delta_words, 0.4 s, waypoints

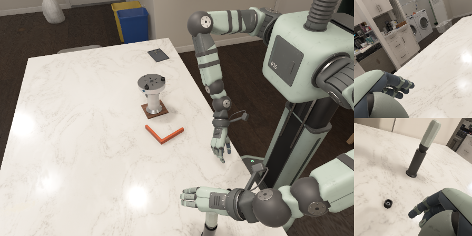R 184 760 563, 35 90 -24, -55 0 -83, 24, tips 12 14 105, 12 65 106, 5 36 62, -8 34 55. L 64 586 307, -13 89 44, 98 17 -7, 81, tips 13 9 104, 18 -86 105, 4 -88 105, -10 -88 102. Base. Camera 1613, 0 70 71, 100 1 0

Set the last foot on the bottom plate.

R right 12 down 42 near 89 ccw 5 open 1t500499500i500500500m500500500r500500500 L right 0t500501500i500498500m500500500r500500500 B500500500
